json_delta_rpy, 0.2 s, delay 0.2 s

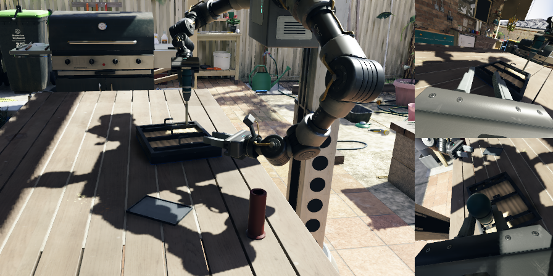R 380 -79 209, -6 77 -63, 100 7 0, 36. L 312 323 131, 81 -58 -2, -58 -81 1, 40. Base. Camera 407 1458 543, -7 -94 -34, -100 7 2

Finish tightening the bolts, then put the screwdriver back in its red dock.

{"right": {"position": {"x": 0.1, "y": 0.0, "z": 0.0}, "rotation": {"roll": 0.2, "pitch": -0.1, "yaw": 0.6}, "grip": 0.24}}
